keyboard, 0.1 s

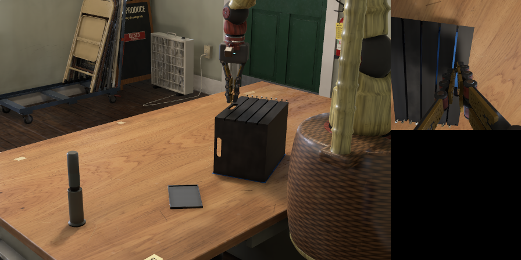R 130 529 1787, 0 100 -1, -97 0 24, 5. Base. Camera 778, 0 34 94, 100 -1 0

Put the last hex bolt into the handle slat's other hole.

> d6 r1 w21 q4 x5
